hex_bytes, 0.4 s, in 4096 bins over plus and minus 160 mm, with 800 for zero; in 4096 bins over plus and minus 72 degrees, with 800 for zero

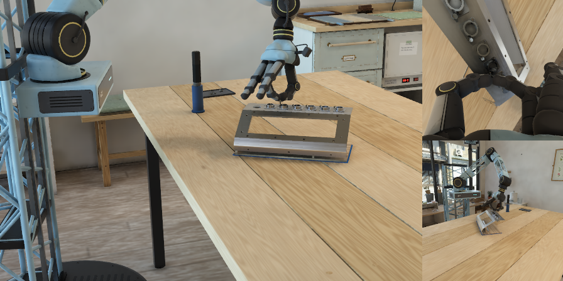R 185 452 1778, -10 94 -32, -73 -29 -62, 0, tips 0 -13 157, 30 111 168, 0 8 160, -30 112 168. Camera 579, -1 31 95, 100 3 0

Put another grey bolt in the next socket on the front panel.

7FC7FD822800800800FFF800800800800800800800800800800800800
